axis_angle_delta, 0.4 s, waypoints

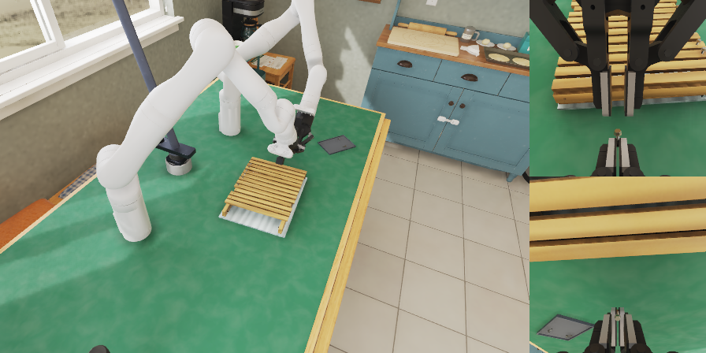R 401 194 102, 0 58 -82, -100 0 0, 11. L 401 250 73, 0 -68 -73, -100 0 0, 2. Camera 678 -801 889, -26 69 -67, 92 40 5

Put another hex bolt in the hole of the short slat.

right position: 0.0 1.1 -1.8
left position: 0.0 0.0 0.0; gripper: 0.2
